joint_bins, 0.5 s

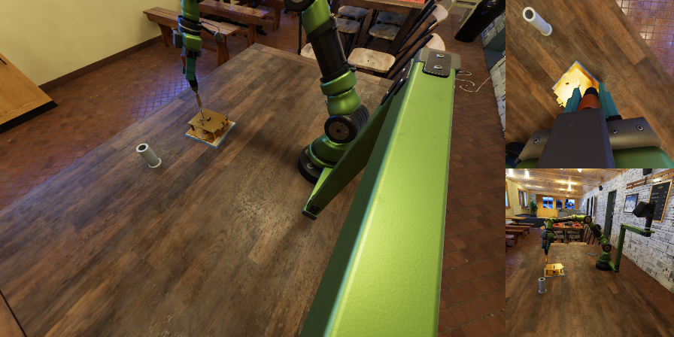R joints 10 35 15 66 -14 81 -85, 548 51 219, 18 29 -94, 87 -50 1, 34. Camera 19 441 534, 30 -46 -83, -84 -55 0

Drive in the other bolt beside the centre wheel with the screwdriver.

129 128 128 130 129 126 127 0
